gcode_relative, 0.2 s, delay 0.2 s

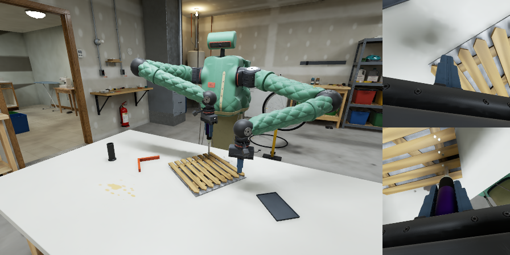R 583 131 168, -1 2 -100, -54 -84 -1, 29. L 737 362 71, 0 0 -100, 21 -98 0, 0. Base. Camera 1536 539 539, -83 -46 -31, -48 88 0

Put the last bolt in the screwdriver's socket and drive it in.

T1 G91 G1 X-0.8 Y-0.5 Z2.7 A0.0 B0.0 C0.4 S19.4
T2 G91 G1 X0.0 Y0.0 Z0.0 A0.0 B0.0 C0.0 S4.3
